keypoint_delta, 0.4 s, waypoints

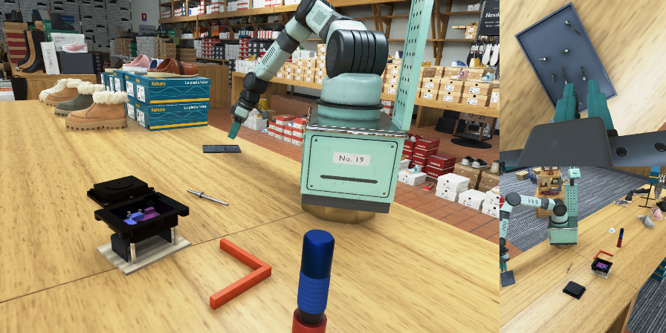R -57 330 1361, -38 92 5, 14 1 99, 15. Camera 389, 1 32 95, 100 -4 0

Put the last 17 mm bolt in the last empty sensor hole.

R532548501419444501416446501
